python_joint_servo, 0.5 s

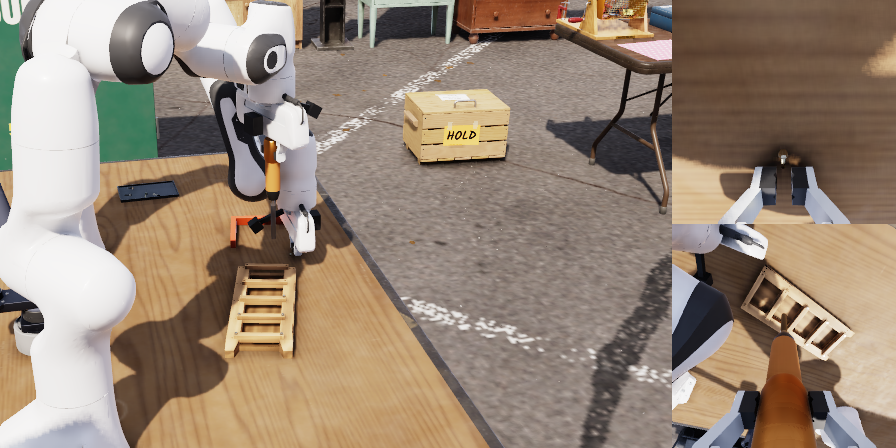R joints 33 5 14 114 -2 61 28, 455 59 324, 1 1 -100, 35 -94 0, 34. L joints 14 29 0 134 -1 17 16, 546 231 20, 0 0 -100, 0 100 0, 10. Camera 111 -1511 940, 26 86 -43, 96 -28 2
right.servo_j([0.577, 0.087, 0.244, 1.986, -0.027, 1.061, 0.480])
right.gripper.move(0.034)
left.servo_j([0.251, 0.504, 0.006, 2.343, -0.018, 0.301, 0.278])
left.gripper.move(0.010)

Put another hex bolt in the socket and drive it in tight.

right.servo_j([0.577, 0.086, 0.244, 1.984, -0.027, 1.063, 0.480])
right.gripper.move(0.000)
left.servo_j([0.252, 0.524, 0.007, 2.336, -0.022, 0.288, 0.274])
